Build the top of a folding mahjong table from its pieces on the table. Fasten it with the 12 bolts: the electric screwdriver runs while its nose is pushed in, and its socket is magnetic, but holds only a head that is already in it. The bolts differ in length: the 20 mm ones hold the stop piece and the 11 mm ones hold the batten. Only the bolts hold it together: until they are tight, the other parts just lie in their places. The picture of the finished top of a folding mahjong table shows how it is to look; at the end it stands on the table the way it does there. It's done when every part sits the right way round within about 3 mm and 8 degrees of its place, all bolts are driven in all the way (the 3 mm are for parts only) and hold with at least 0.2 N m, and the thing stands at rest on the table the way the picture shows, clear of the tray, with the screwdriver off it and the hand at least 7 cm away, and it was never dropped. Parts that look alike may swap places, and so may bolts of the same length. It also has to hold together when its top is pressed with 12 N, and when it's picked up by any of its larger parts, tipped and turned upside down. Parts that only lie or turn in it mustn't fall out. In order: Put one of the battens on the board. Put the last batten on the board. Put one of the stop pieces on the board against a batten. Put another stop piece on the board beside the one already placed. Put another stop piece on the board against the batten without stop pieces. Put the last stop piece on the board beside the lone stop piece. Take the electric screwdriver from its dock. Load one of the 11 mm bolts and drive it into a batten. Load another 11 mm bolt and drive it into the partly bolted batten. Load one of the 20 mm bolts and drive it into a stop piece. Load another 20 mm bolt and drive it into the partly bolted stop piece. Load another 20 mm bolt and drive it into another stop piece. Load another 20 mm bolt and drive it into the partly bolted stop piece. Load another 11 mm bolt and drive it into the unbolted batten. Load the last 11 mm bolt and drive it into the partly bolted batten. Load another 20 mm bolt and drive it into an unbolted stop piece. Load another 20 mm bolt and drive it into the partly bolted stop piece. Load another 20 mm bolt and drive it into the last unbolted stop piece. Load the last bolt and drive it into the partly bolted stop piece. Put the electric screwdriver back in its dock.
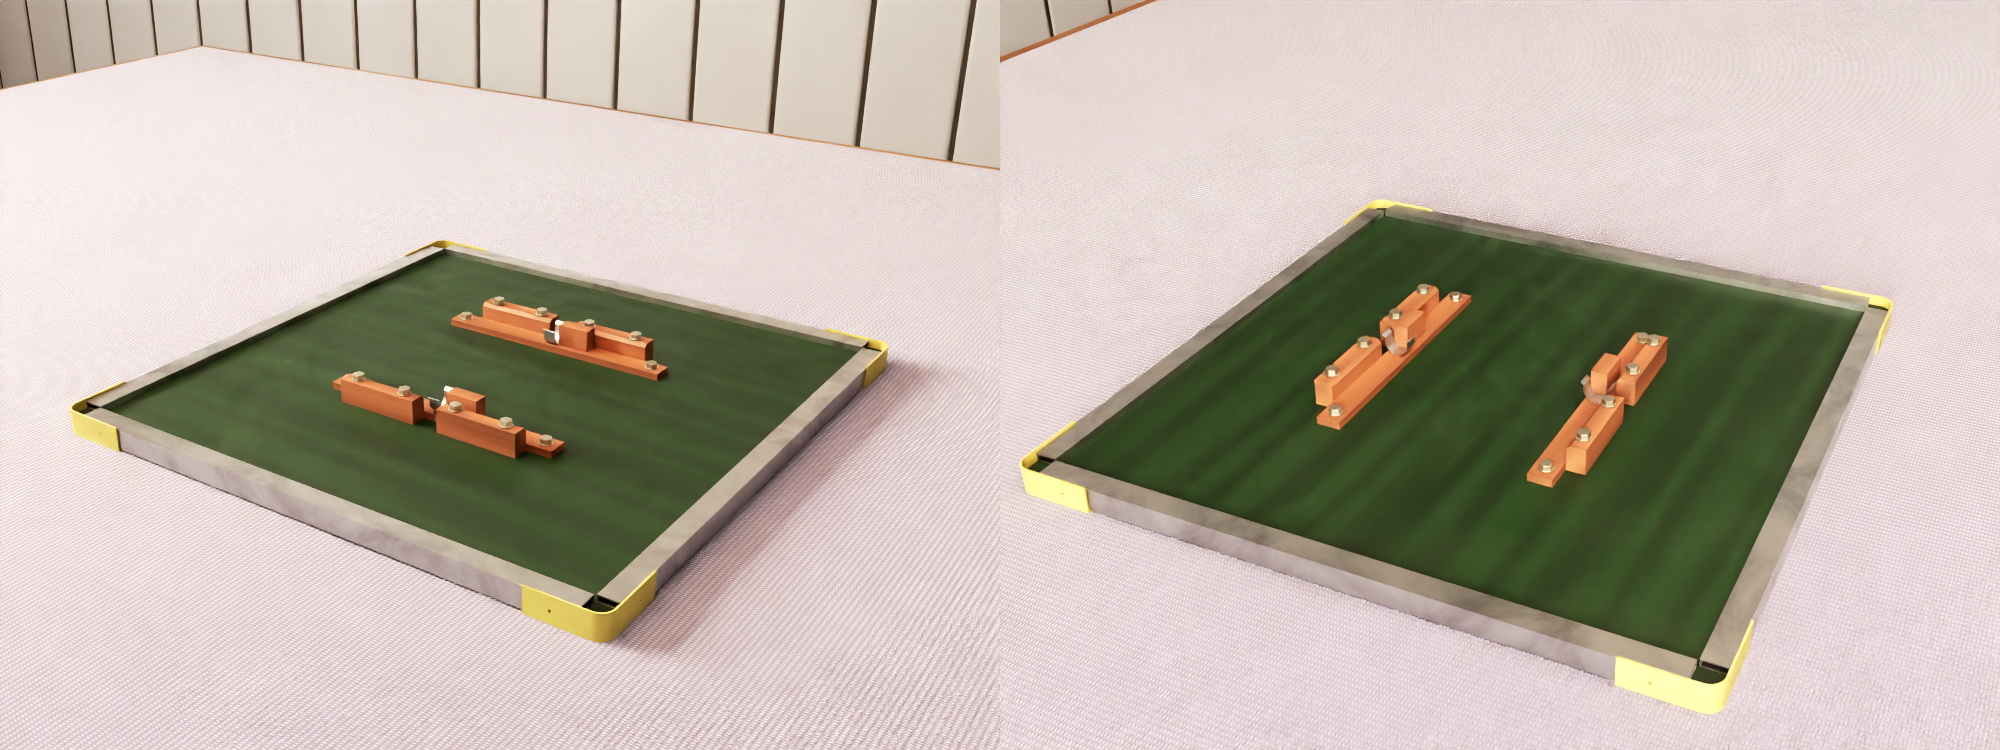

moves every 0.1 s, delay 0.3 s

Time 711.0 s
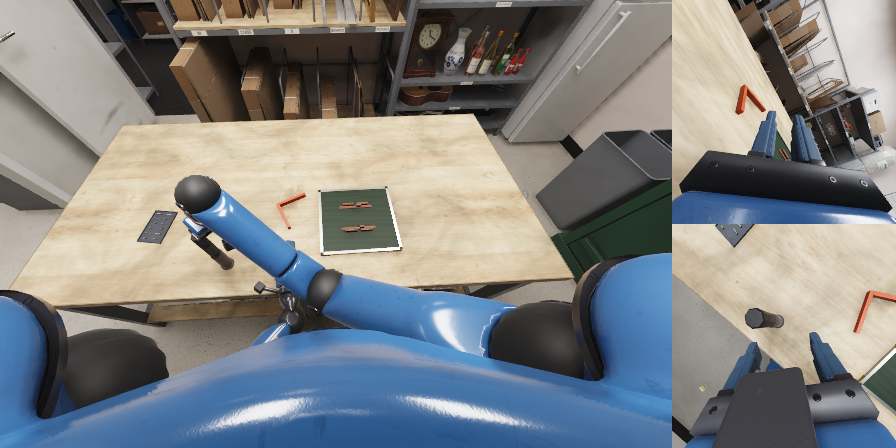C559 R416639329466592520560505580070e496627283 L461667332485498599561421508024e422647214

R512499502 L473492468493493485500
R512498503 L469490464492492483500
R509499503 L465490466491490482500
R506499502 L462492470491486482500
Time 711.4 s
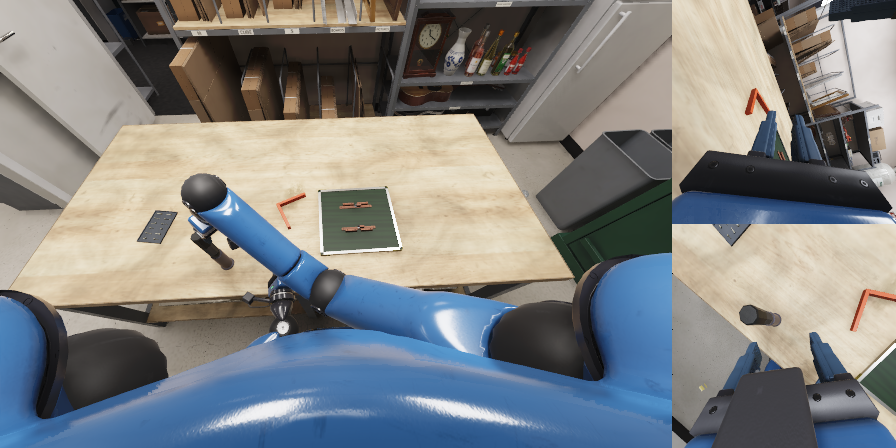C559 R420639329466592520560505580070e498628283 L454665323479507598547413516024e416643209

L459493477493479482500
L456494484496472481500
R501500500 L454495490501466479500
L452494494505462479500
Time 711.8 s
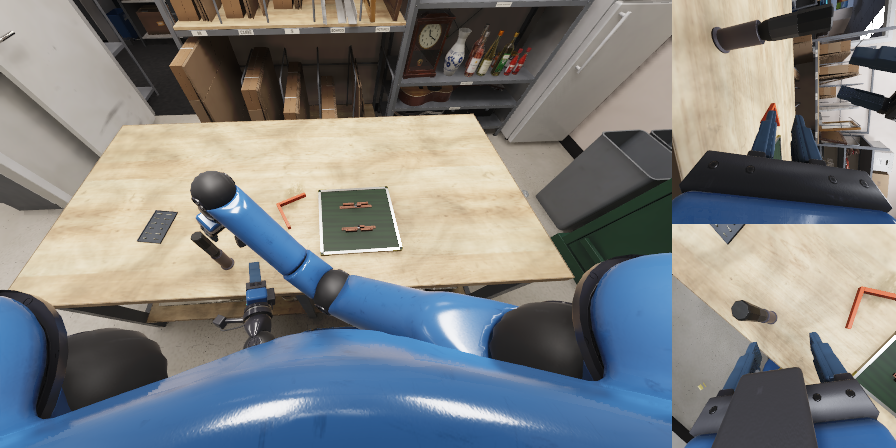C559 R424639331466592520560505580070e500630284 L438661309466527590517408534024e404632200

L452494496507461479500
L452495497509462480500
L452496497511465481500
L453495497512467482500
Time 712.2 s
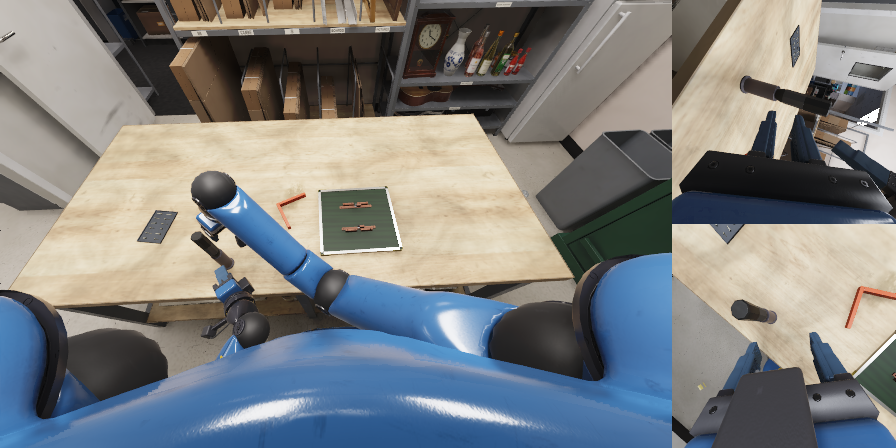C559 R424639331466592520560505580070e500630284 L417659304436542565469409528024e423635191

L454495497512469484500
L456495498513472485500
L456495499513476486500
L456494500513478487500
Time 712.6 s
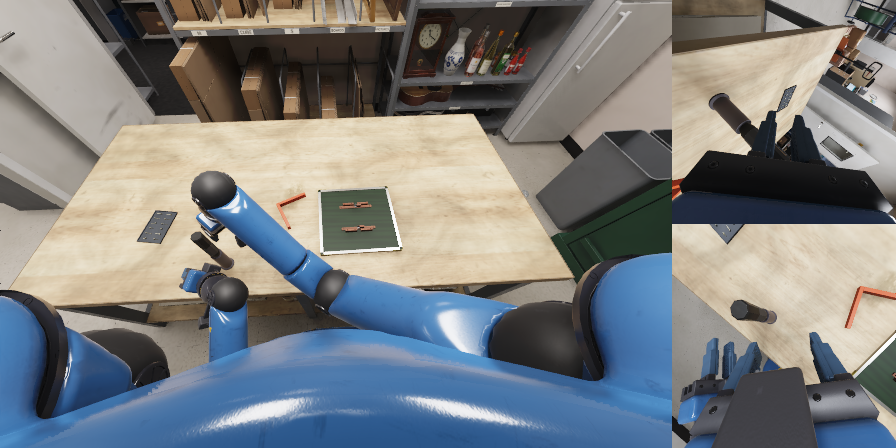C559 R424639331466592520560505579070e500630284 L396657303424554535439422488024e450646204

L456494500512480488500
L457495501511483489500
L458495503511486489500
L460495505510488488500
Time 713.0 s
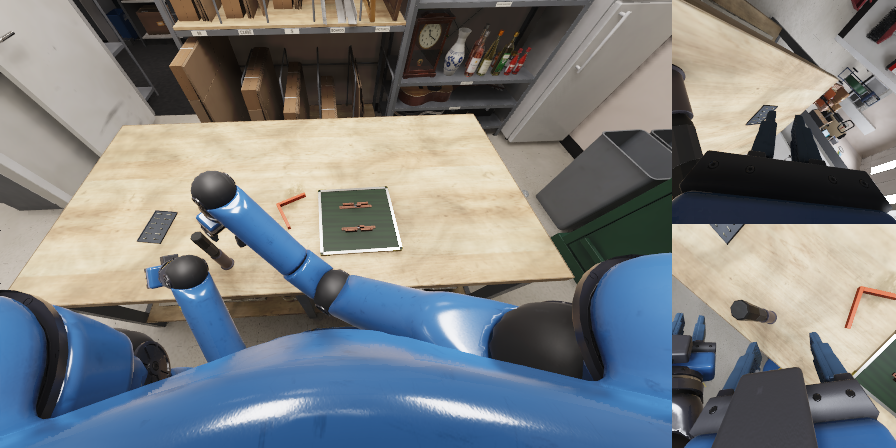C559 R423639330466592520560505579070e500630283 L377655302427566519435442450024e455654227

L464497513509492487500
L469500522507496486500
L474503532505500484500
L479505541504504482500
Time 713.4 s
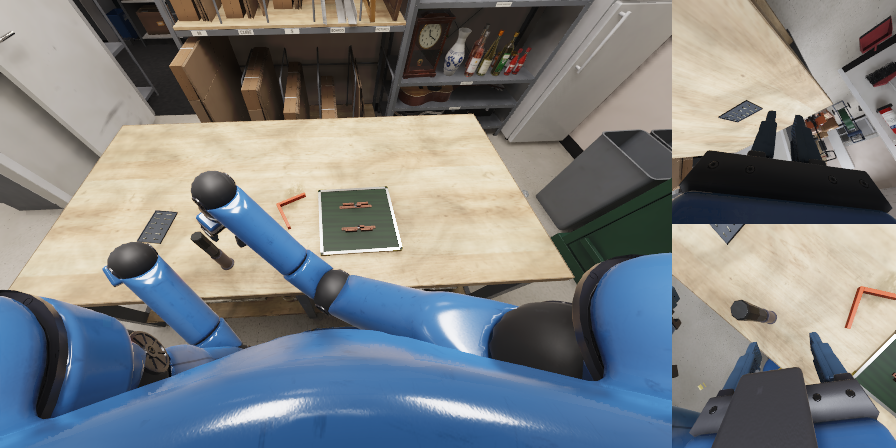C559 R424639331466592520560505579070e500630283 L359653305437576517438464430024e443656247

L484505541502505482500
L487505536501505483500
L491504526500504486500
L495502515500502491500
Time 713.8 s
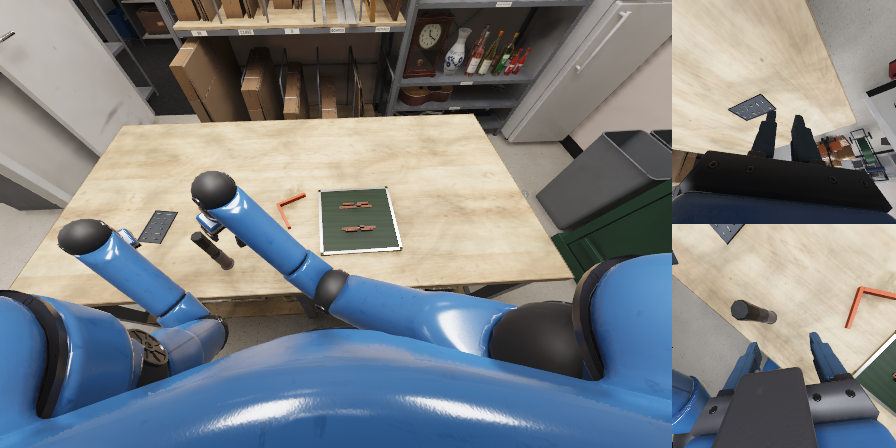C559 R424639331466592520560505579070e500630284 L348654318455587523432484428024e424651263

L498501507500501496500
hold
L501499500500500500500
hold
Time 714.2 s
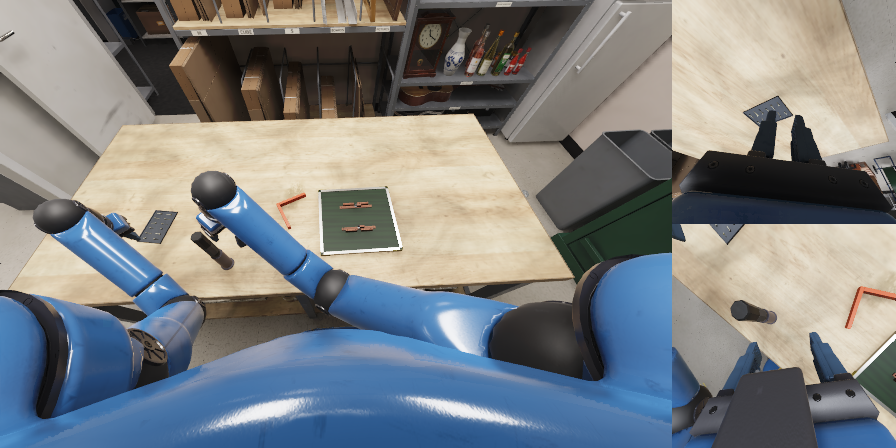C559 R424639330466592520560505579070e500630283 L344656330476594525427499432024e411643272

hold
hold
hold
hold
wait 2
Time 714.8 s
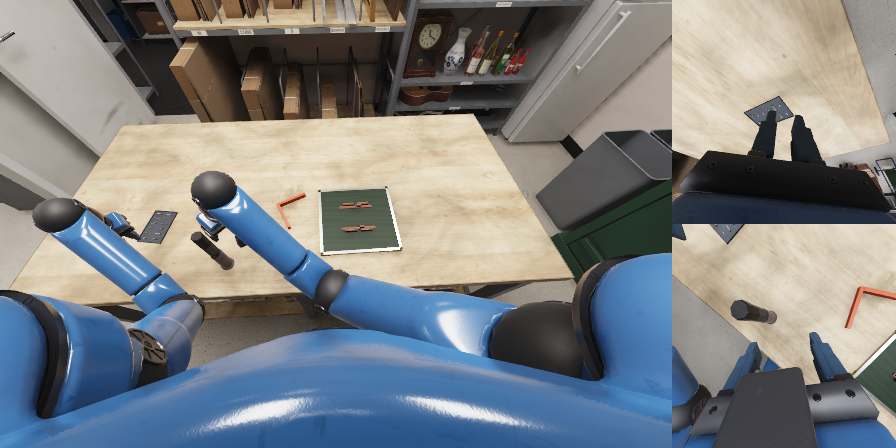C559 R424639330466592520560505579070e500630283 L344656330477594525427500432024e410643273

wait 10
L500500500
R500500500
Re502497499 Le502496498
Le503492497
Re505493497 Le504491496
Re505492497 L500501499e505490496
R501501500e506490496 Le505488495
Re506489496 Le506486495
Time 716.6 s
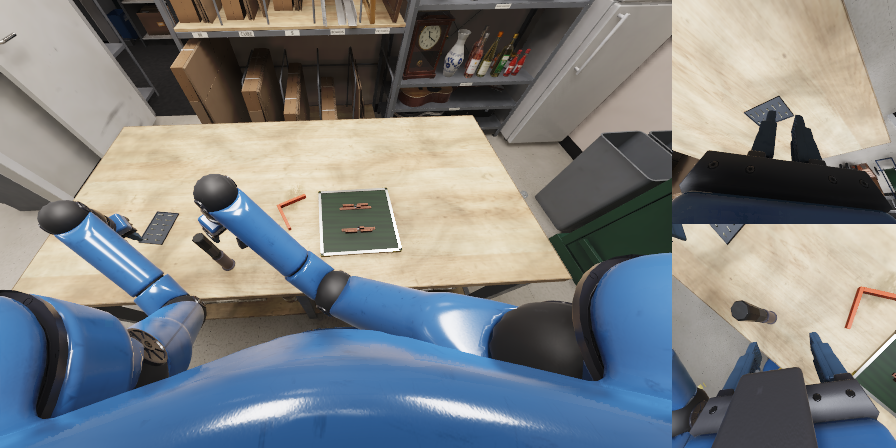C559 R423642331466592520560505579070e501631283 L344659330477594525427500432024e411644272

Re507488496 Le506485495
Re506486496 Le506484495
Re506485496 L501500500e506483495
Re506485496 Le506483496
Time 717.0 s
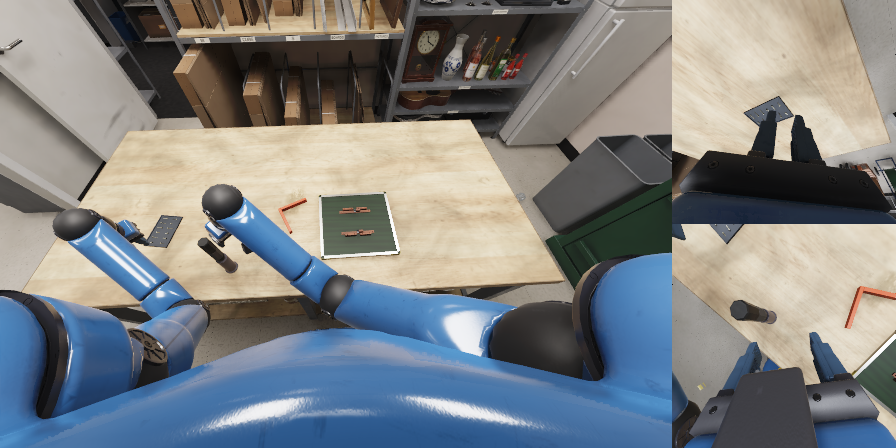C559 R424649331466592520560505579070e503634282 L344667330477594525427500432024e413646271

Re506486496 Le505483496
Re505486497 Le504484496
R500500499e505487497 L500499500e504485497
Re504488498 Le503486497
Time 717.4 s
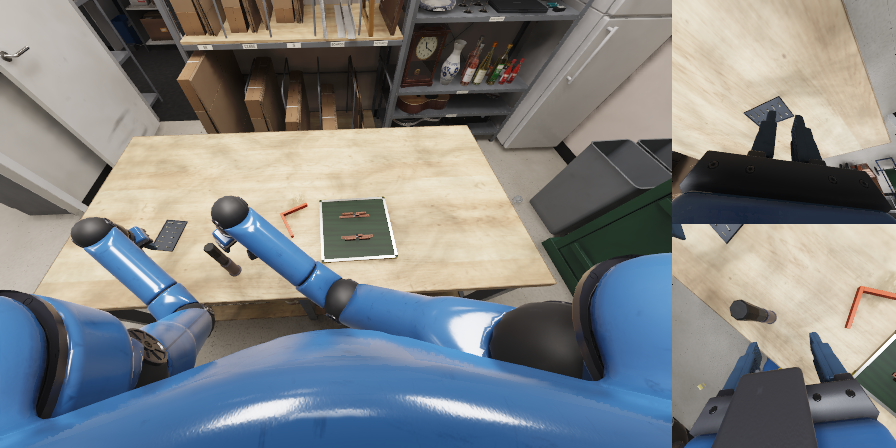C559 R424658331466592520560505580070e506637280 L344676330477594524426500432024e416648269

R500499500e503489498 Le502488498
hold
Re502494499 Le501493499
R500499500 L500498500
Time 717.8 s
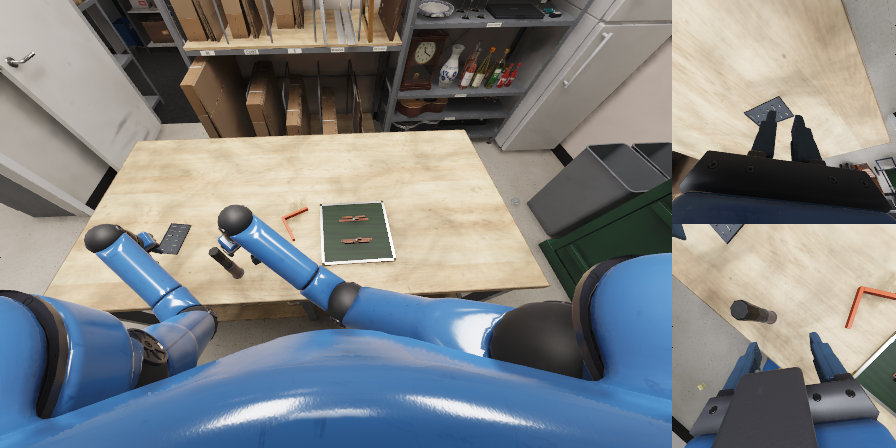C559 R423665330466592520560505580070e508638278 L344683330477594524426500432024e417648267

L500498500
hold
hold
hold
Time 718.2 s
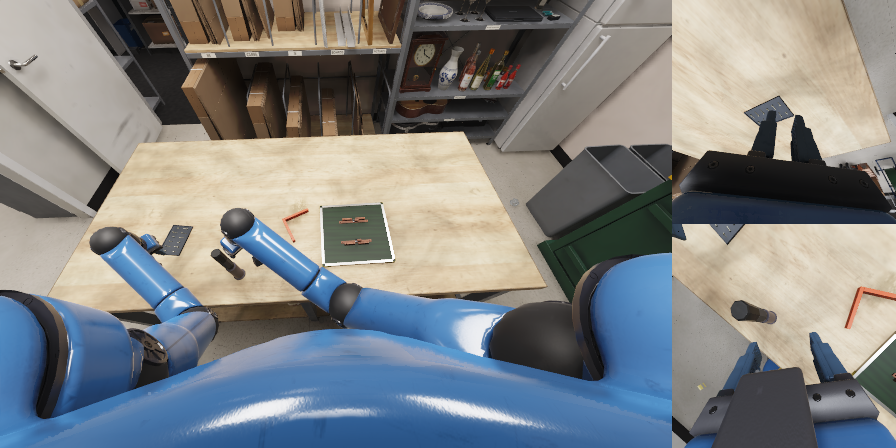C559 R424669331466592520560505580070e509638278 L344686330477594525426500432024e418648267

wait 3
R501499500
R502499500 L502500500 B500501500
R503500500 L503500500 B500502500
R503500500 L503500500 B500503500
R503500500 L503499500 B500504500
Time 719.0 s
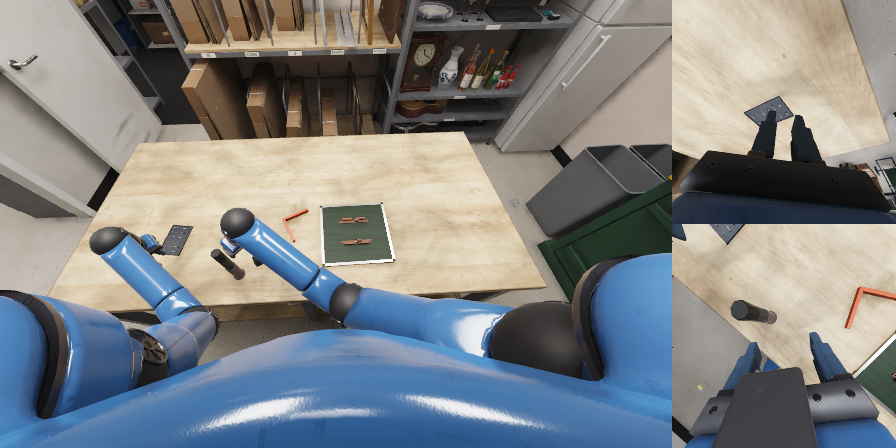C559 R424668331466592520560505580070e509638278 L344686330477594525426500432024e418648267

R504499500 L504499500 B500505500
R505499500 L505500500 B500505500
R506500500 L506500500 B500506500
R507500500 L507500500 B500507500
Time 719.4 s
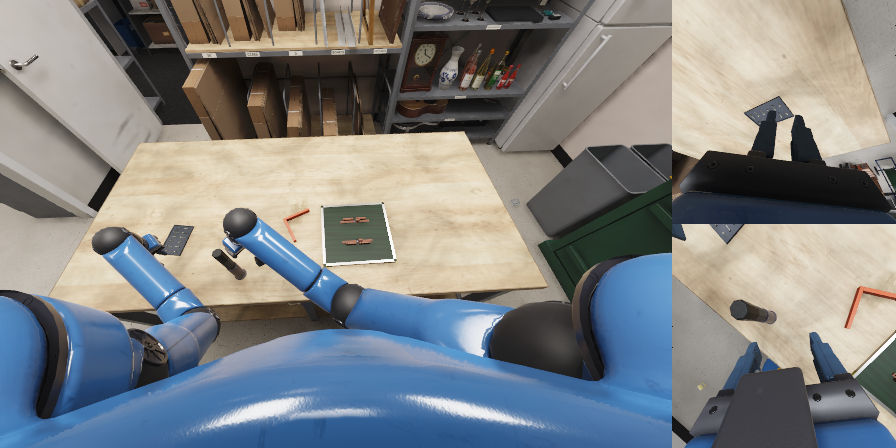C559 R425668331466592520560505580070e510639278 L345686330477594524427499432024e419649266

R508500500 L508500500 B500508500
R508500500 L508499500 B500508500
R508500500 L509499501 B500509500
R510500500 L510500501 B500510500
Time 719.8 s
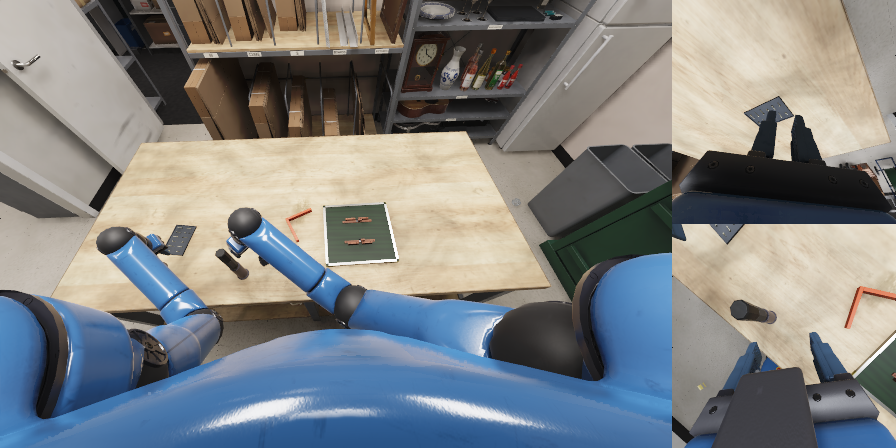C559 R428668331466592520560505580070e512640277 L348686330477594524426499432024e421649266

R511500501 L511500500 B500510500
R511499501 L511500500 B500511500
R512499500 L512500501 B500512500
R512500500 L512500501 B500512499
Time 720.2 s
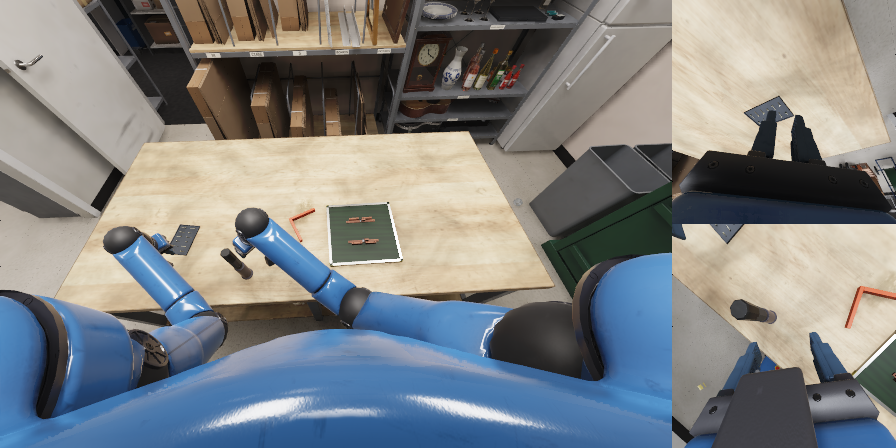C559 R432669331466592520560505580070e514642277 L352686331477594525427499432024e423650265

R512500501 L512500500 B500512500
R514500501 L513499500 B500514500
R514500501 L514500500 B500514500
R513500500 L514500501 B500514500
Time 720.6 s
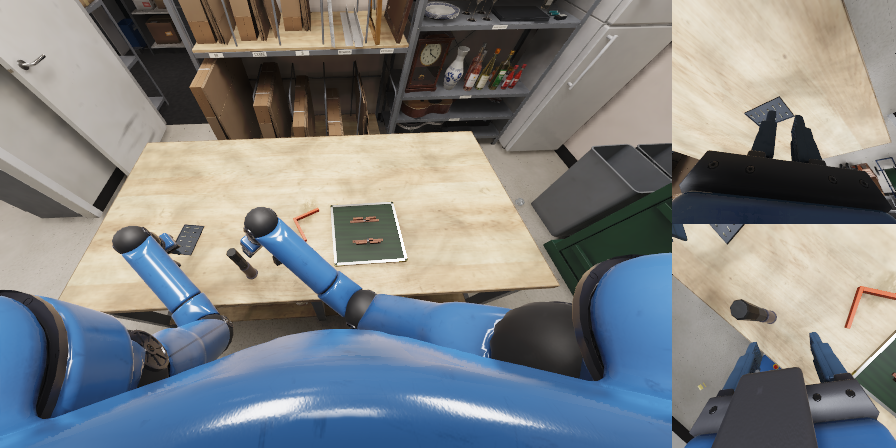C559 R438668331466592520560505580070e518644276 L358686331477594525426499432024e427651263

R515500500 L515500501 B500515500
R516500501 L516500501 B500516499
R515500501 L516500501 B500515499
R515500501 L515499501 B500516500
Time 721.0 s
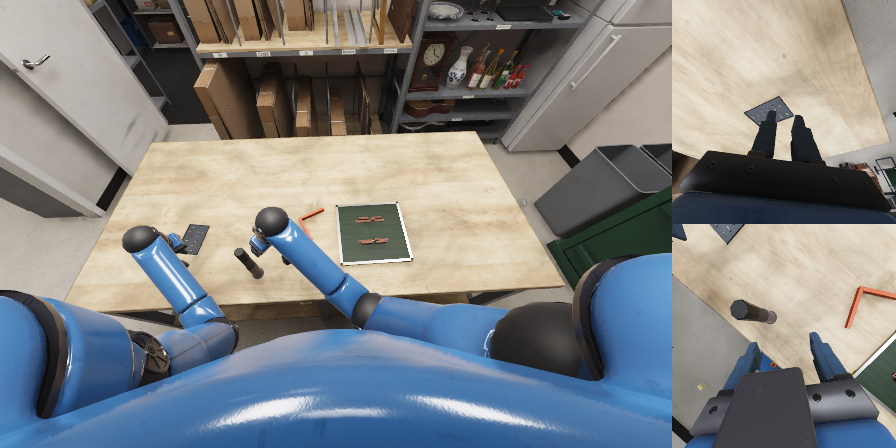C559 R443668331466592520560505580070e522646275 L363686331477594525426499432024e430653261

R516499501 L516500500 B500516500
R517500500 L516500500 B500516500
R517500501 L516499501 B500516500
R517500501 L517500501 B500517500
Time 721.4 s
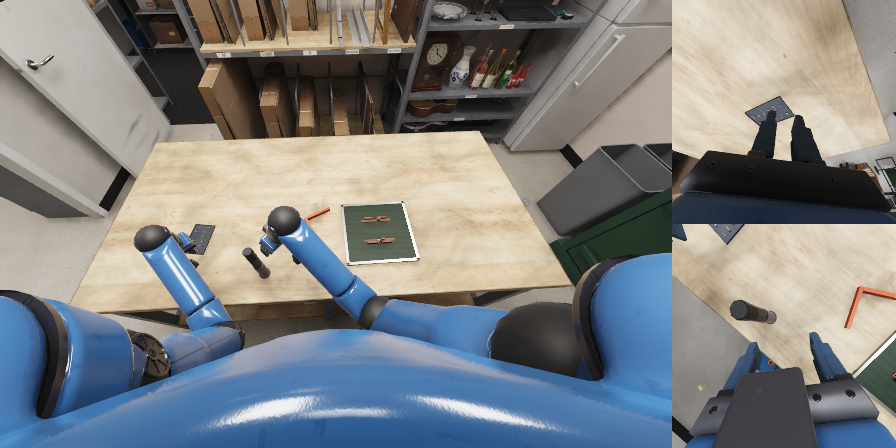C559 R451668332466592520560505580070e527648273 L371686332476594524427499432024e434654259

R516500500 L517500501 B500517500
R516500501 L517500501 B500517500
R517500501 L517500501 B500517500
R517499501 L517500501 B500517499
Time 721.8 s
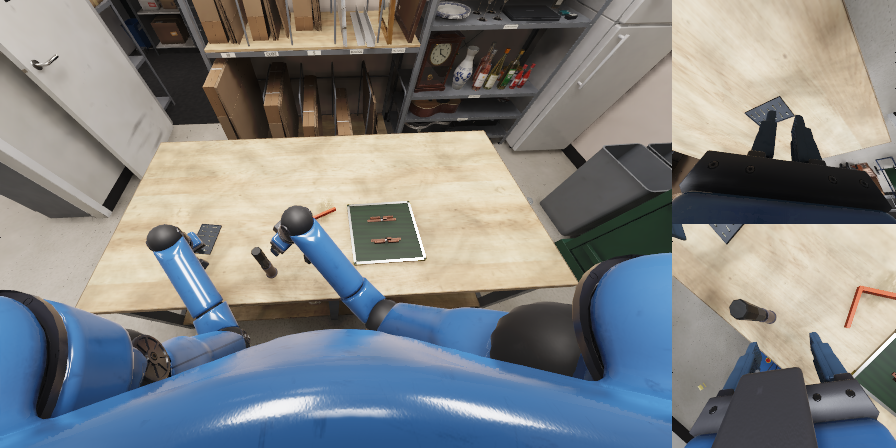C559 R458668332466592520560505580070e531650271 L379686332476594525427499432024e438654256

R517500501 L517500501 B500517499
R517500501 L517499500 B500517500
R516500501 L516499500 B500516500
R516500500 L516500501 B500516500
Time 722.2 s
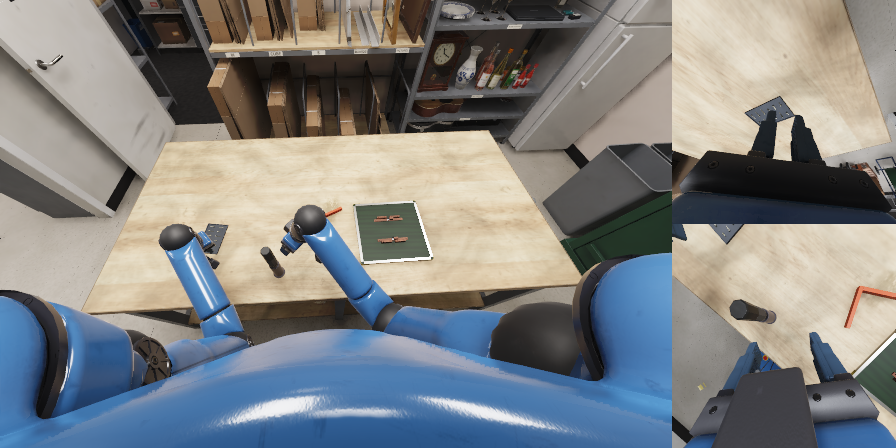C559 R466668333466592520560505580070e536651270 L386686333476594525427499432024e441655254

R517500501 L516500501 B500516500
R516499501 L516500501 B500516500
R515500501 L516500501 B500516500
R515500500 L515500501 B500516500
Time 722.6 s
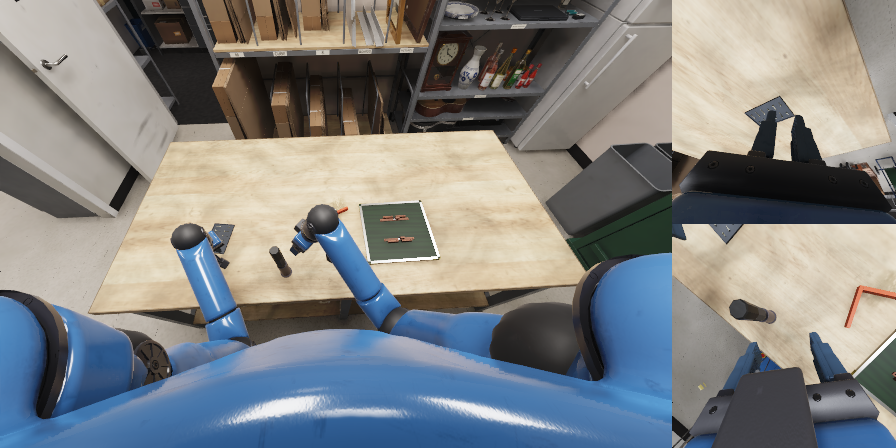C559 R473668333466592520560505580070e539653268 L393686333476594525427499432024e442655251

R515500500 L514500500 B500515500
R514500501 L514500500 B500514500
R514500501 L515499501 B500514499
R514500501 L514499501 B500513499
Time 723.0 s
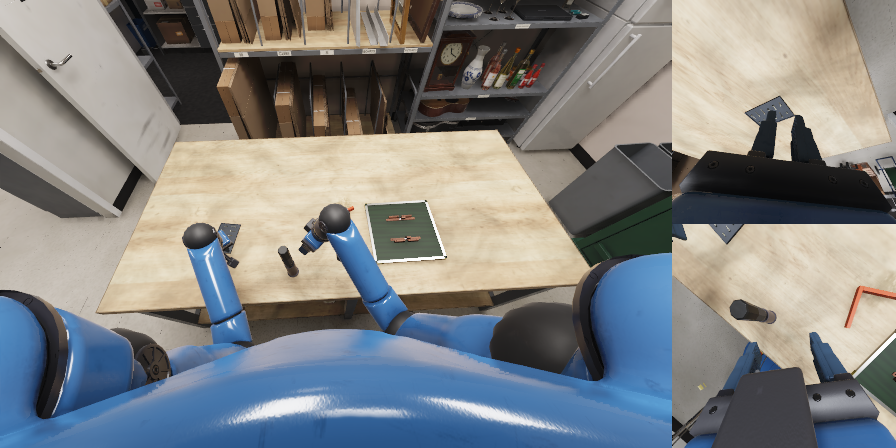C559 R480668333466592520560505580070e543653266 L400686333476594525427499432024e445656249

R513500501 L513500500 B500513500
R512500500 L512500500 B500513500
R512499500 L511500501 B500512500
R511499500 L511500501 B500511500
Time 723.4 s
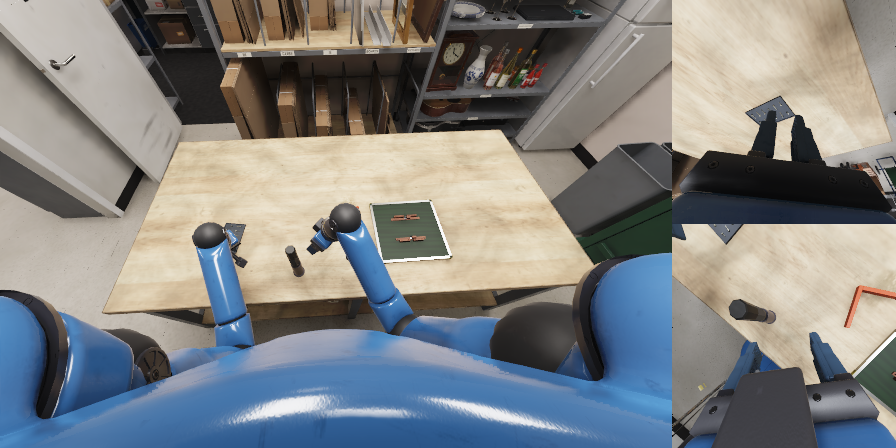C559 R486668334466592520560505579070e544654264 L406686334476594525427499432024e445656248

R511500501 L511500500 B500510500
R510500501 L511499500 B500510500
R509500500 L510499501 B500509500
R508500500 L508500501 B500509500
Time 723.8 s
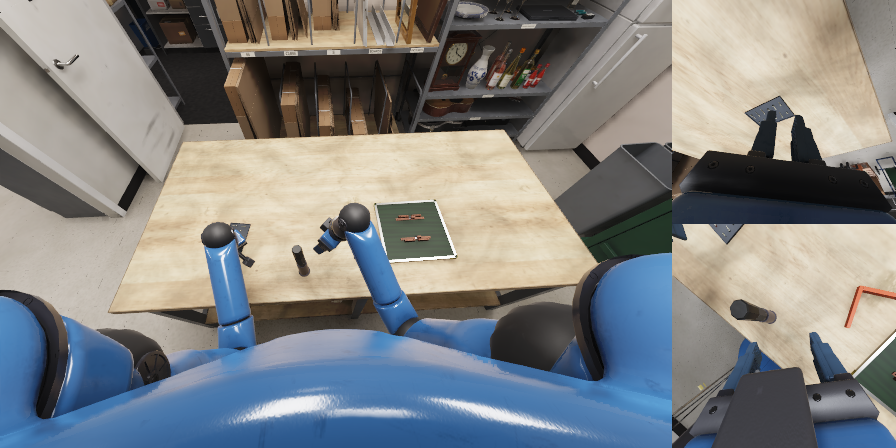C559 R492668334466592520560505580070e547655262 L412686334476594525426499432024e446656246

R507500500 L507500500 B500508500
R507500500 L507500500 B500507500
R507499501 L506500500 B500506500
R506499501 L506499500 B500505500
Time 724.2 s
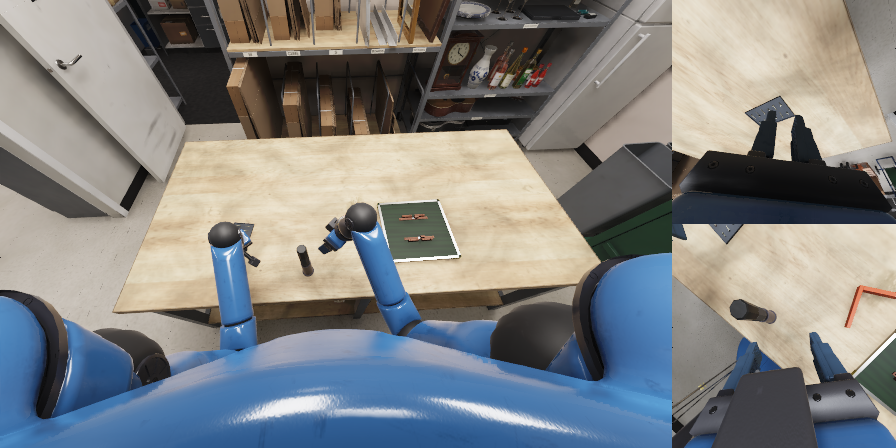C559 R495668334466592520560505580070e548655261 L416686334476594525427499432024e446656246

R505500500 L505499500 B500504500
R504501500 L504500500 B500504500
R503500500 L503500500 B500503500
R502500500 L502500500 B500502500
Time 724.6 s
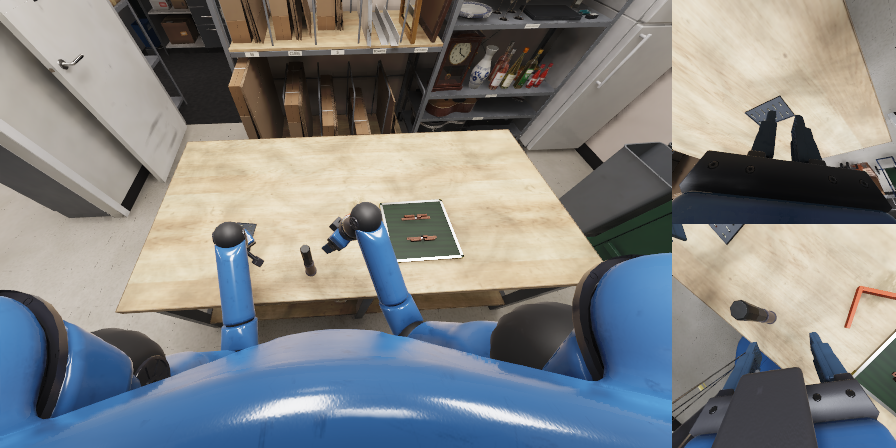C559 R498668334466592520560505580070e549655261 L419686334476594525427499432024e446656245

hold
hold
hold
hold
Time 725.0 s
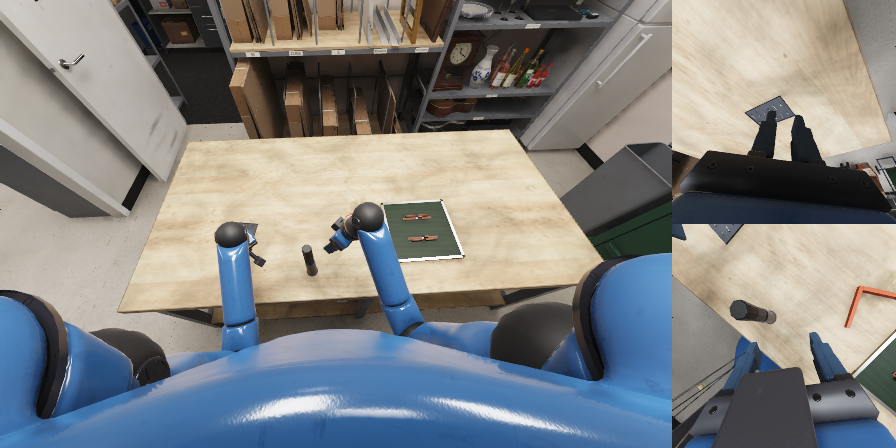C559 R499668334466592520560505579070e549655260 L420686334476594525426499432024e446656245

hold
hold
hold
hold
hold
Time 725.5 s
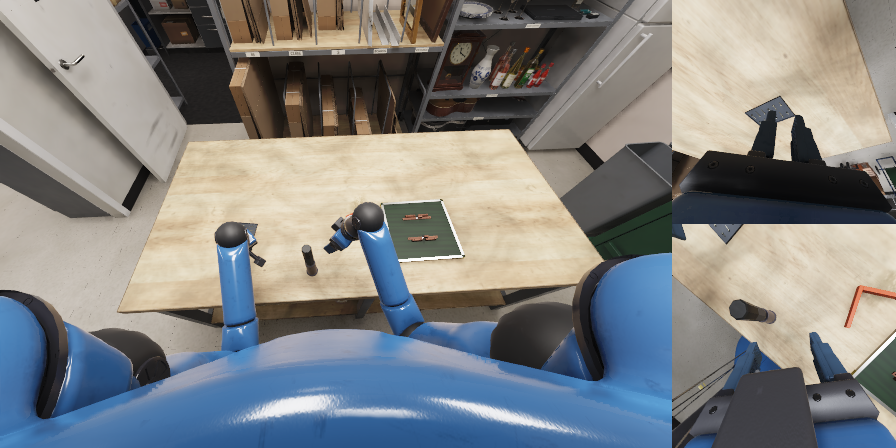C559 R499668334466592520560505579070e549655260 L420686334476594525426499432024e446656245

hold
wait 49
R497499498500501500500
R492498496500502499500
R484497493500503498500
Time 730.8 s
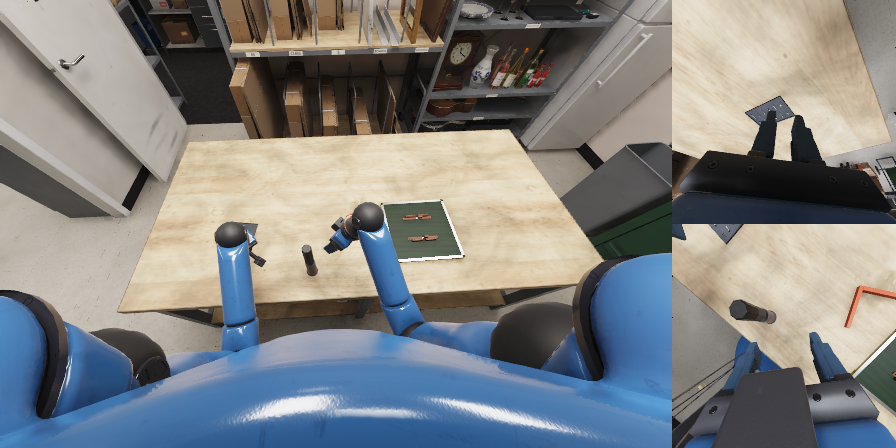C559 R499668334466592520560505579070e549655260 L420686334476594525426499432024e446656245

R474495489500505497500
R468496487500507496500
R465499487500507496500
R470503490500506498500
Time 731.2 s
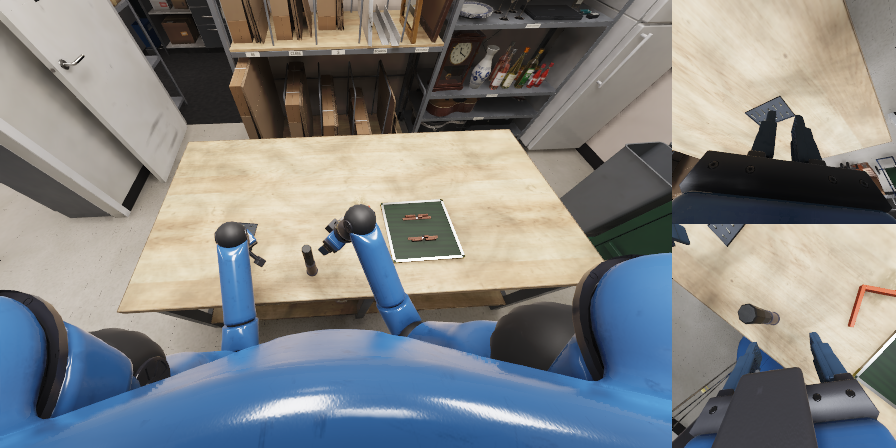C559 R495668333468592521563504578070e548655261 L420686334476594525426499432024e446656245

R479507495501504499500
R488509499500502499500
R496508500500501500500
R499505501
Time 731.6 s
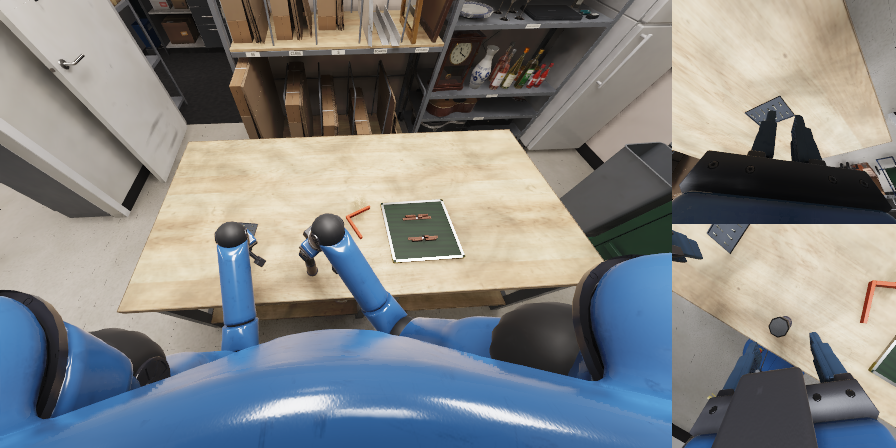C559 R481668328475594524571500571070e542654263 L420686334476594525427499432024e446656245

hold
hold
hold
hold
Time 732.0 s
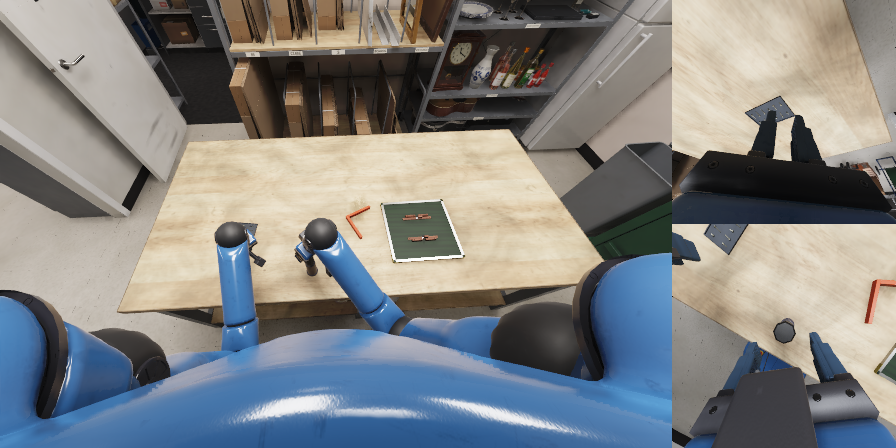C559 R478671328477594525572499569070e541654262 L420686334476594525426499432024e446656245

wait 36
R500500500500500500484
R500505501500498500500
R499512502500496500500
R497519503500495500500
R496525505500495500500
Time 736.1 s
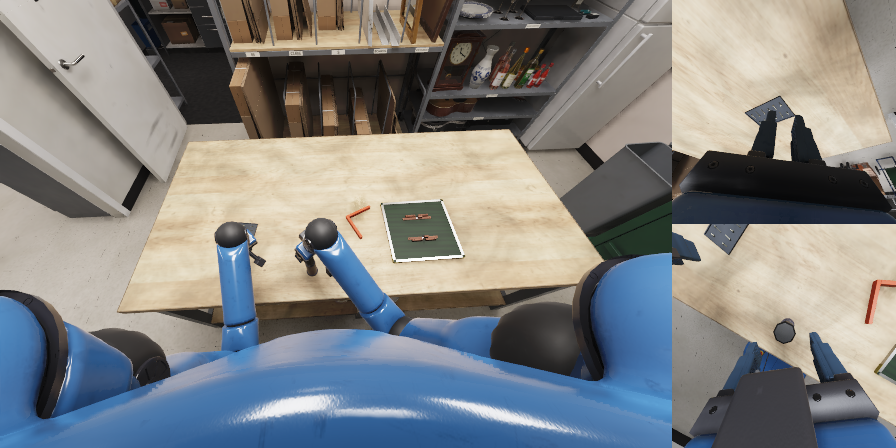C559 R478671328477594525572499569070e541654262 L420686334476594525426499432024e446656245

R495528506500496500500
R495527506500497500500
R495523505
R495518504
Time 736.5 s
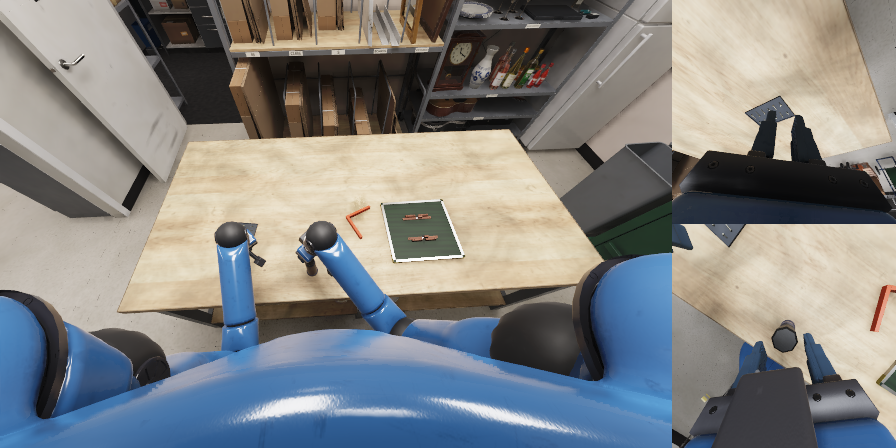C559 R477679329475594523567499574054e543654261 L420686334476594525426499432024e446656245

R496511502
R498506501
R499503501
hold
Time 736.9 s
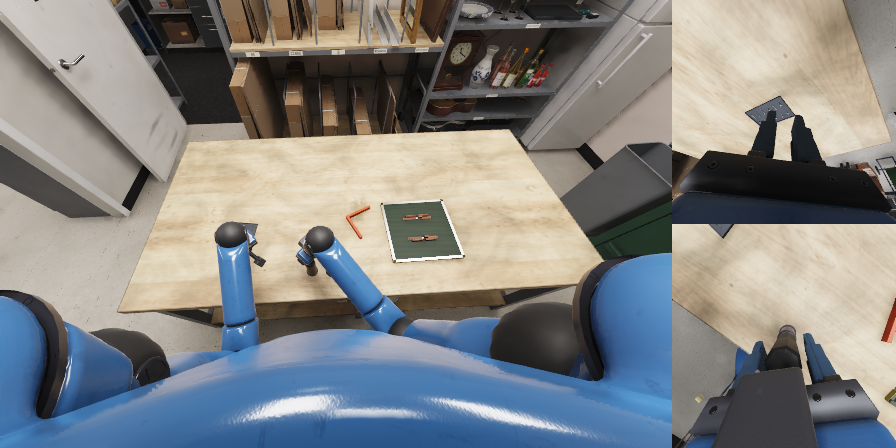C559 R475690331475594522565499576054e543654261 L420686334476594525426499432024e446656245

hold
R500499500500500500460
R500500499500500500460
R500500499500500500460
hold
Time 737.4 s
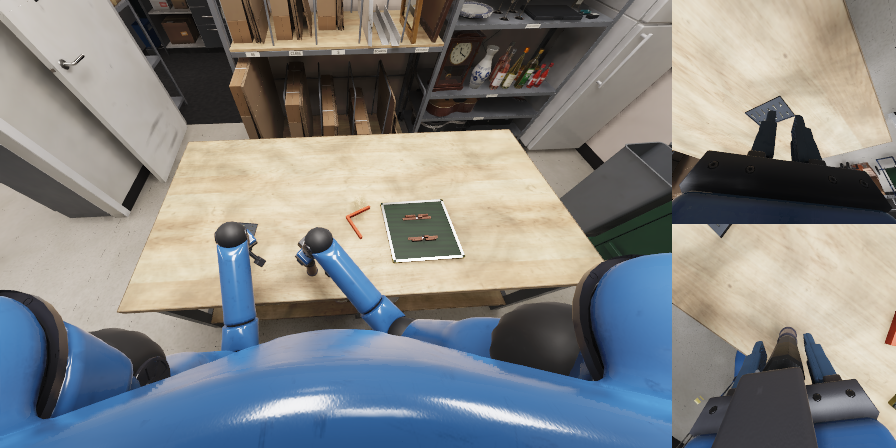C559 R474692332475594522565499576054e543654262 L420686334476594525426499432024e446656245

hold
R500499500500500500460
R500500500500500500490
R500500499500500500490
R500500499500500500490
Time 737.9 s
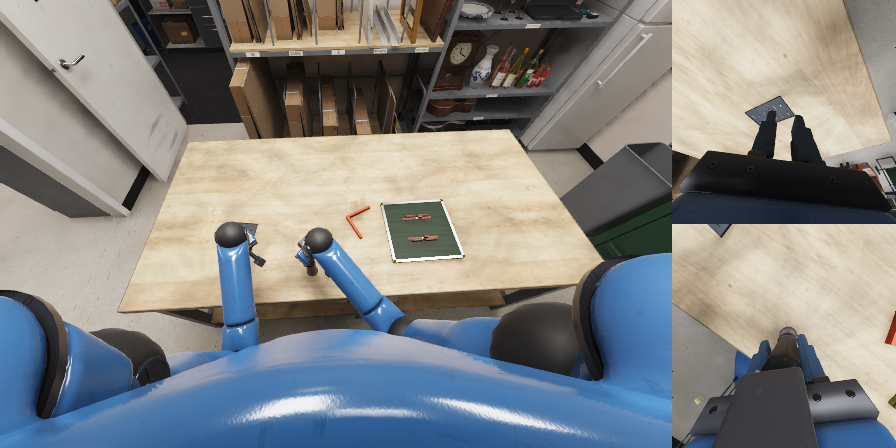C559 R474692332475594523565499576037e543654262 L420686334476594525426499432024e446656245

hold
hold
hold
hold
